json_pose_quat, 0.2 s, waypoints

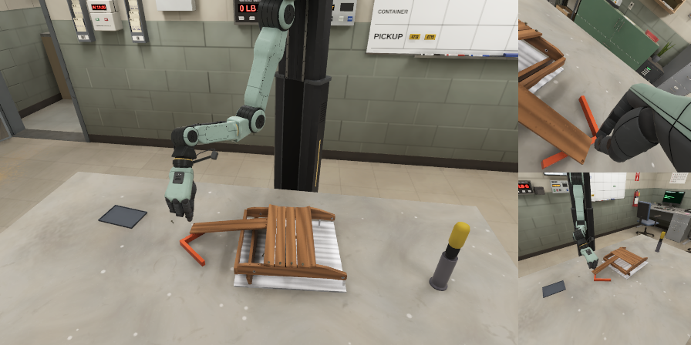R 682 111 95, -1 2 -100, 84 54 0, 0, tips 19 46 148, 23 60 150, 9 54 76, -14 52 67. Base. Camera 1147 823 768, -64 -56 -53, -65 76 -1
{"arm": {"position": [0.682, 0.111, 0.095], "rotation": [0.009, -0.482, -0.876, -0.007], "gripper": 0.000, "thumb": [0.019, 0.046, 0.148], "index": [0.023, 0.060, 0.150], "middle": [0.009, 0.054, 0.076], "ring": [-0.014, 0.052, 0.067]}, "base": [0.000, 0.000, 0.000]}

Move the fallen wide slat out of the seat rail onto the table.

{"arm": {"position": [0.680, 0.114, 0.112], "gripper": 0.009, "thumb": [0.019, 0.031, 0.149], "index": [0.020, 0.081, 0.152], "middle": [0.008, 0.053, 0.083], "ring": [-0.014, 0.051, 0.073]}}
